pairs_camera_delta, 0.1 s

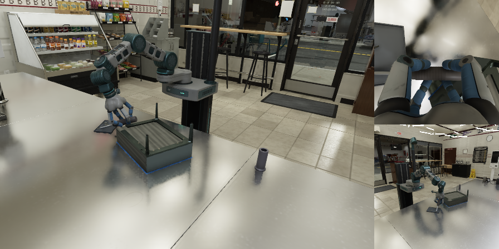R -330 -19 1297, 31 79 53, 66 22 -71, 44, tips 0 -32 156, 31 0 156, 0 31 156, -30 0 155. Base. Camera 1358, 5 -91 -41

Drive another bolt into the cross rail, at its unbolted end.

position x=+0 y=-1 z=-1 rotation rx=-1.1 ry=+0.4 rz=+0.2 grip=-15 thumb thumb_x=+1 thumb_y=+19 thumb_z=-8 index index_x=-36 index_y=+1 index_z=-21 middle middle_x=+6 middle_y=-34 middle_z=-19 ring ring_x=+30 ring_y=+1 ring_z=-17 | base forward=+0 left=+0 turn_left=+0.0
